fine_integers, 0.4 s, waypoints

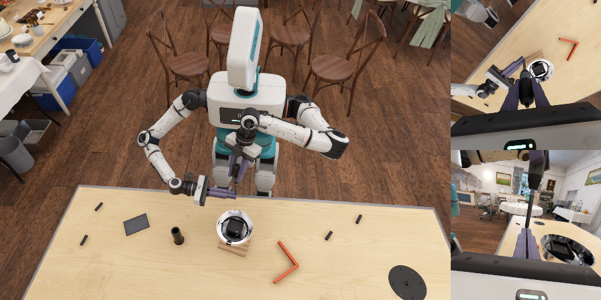R 394 -10 966, 0 100 -8, 100 0 0, 2. L 398 -2 1126, 27 -16 -95, 50 87 0, 30. Base. Camera 1000 79 2026, -62 -12 -77, -15 99 -3
39381,-984,96577,-12665,-12701,-11719,179,39843,-204,112592,7310,27411,-1205,2973,0,0,0

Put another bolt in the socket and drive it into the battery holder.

39421,-1097,96883,-12781,-12864,-11644,454,39886,-158,111962,7344,27425,-1138,0,-1,1,-2
